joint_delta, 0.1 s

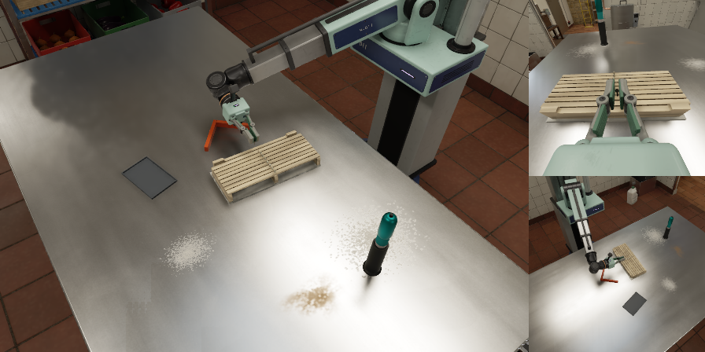R joints 17 73 106 107 77 -98 72, 685 32 96, 10 98 -17, 99 -10 -1, 6. Torso joints 605. Base. Camera 1202 821 987, -38 -54 -75, -82 58 0

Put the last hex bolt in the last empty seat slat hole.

R498480498498505504501499
